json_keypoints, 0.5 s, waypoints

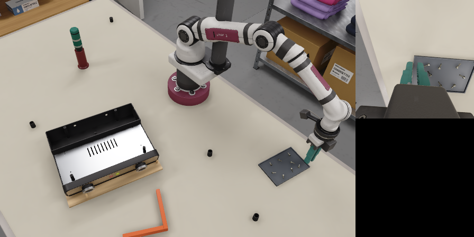R -61 528 38, 0 0 -100, 98 -21 0, 9. Camera 692 695 970, -44 -48 -76, -75 66 1
{"arm": {"points": [-60.7, 529.0, 158.5, -75.2, 531.4, 38.5, -46.7, 525.4, 38.5]}}

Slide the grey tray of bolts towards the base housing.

{"arm": {"points": [-62.2, 530.3, 135.9, -76.9, 532.8, 15.9, -48.0, 526.7, 15.8]}}
